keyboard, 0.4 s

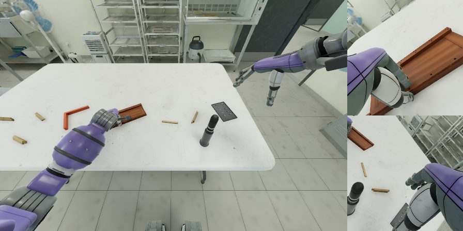R 259 244 304, 0 100 1, -57 0 82, 96, tips 15 -12 123, 21 106 124, 4 106 125, -13 107 122. L -307 528 393, -6 99 12, 44 14 -89, 6, tips 15 -34 125, 21 -55 126, 4 -56 125, -13 -55 122. Base. Head 0 50. Camera 1307, 0 77 64, 100 0 0

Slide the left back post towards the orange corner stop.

L> a46 r1 w22 e8 x6 thumb -1 1 0
